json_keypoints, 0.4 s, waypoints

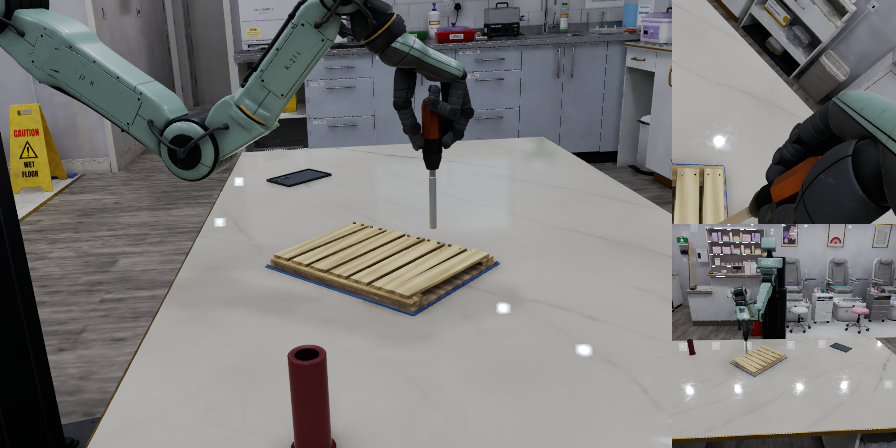R 777 27 238, 5 -3 -100, 90 44 3, 19, tips 21 36 148, 31 73 150, 9 76 150, -14 52 67. Base. Camera 870 -999 445, -23 92 -32, 97 22 -5
{"arm": {"points": [771.7, 30.7, 358.2, 759.4, 18.6, 237.8, 794.9, 35.8, 238.9], "thumb": [21.2, 35.8, 148.3], "index": [31.0, 72.9, 149.5], "middle": [9.2, 75.9, 149.5], "ring": [-14.3, 52.3, 67.5]}, "base": [0.0, 0.0, 0.000]}

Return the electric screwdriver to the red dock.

{"arm": {"points": [744.6, -126.0, 382.9, 737.9, -134.0, 262.7, 760.5, -125.3, 263.3], "thumb": [24.3, 74.8, 131.3], "index": [27.0, 52.8, 141.4], "middle": [7.0, 55.3, 139.6]}}
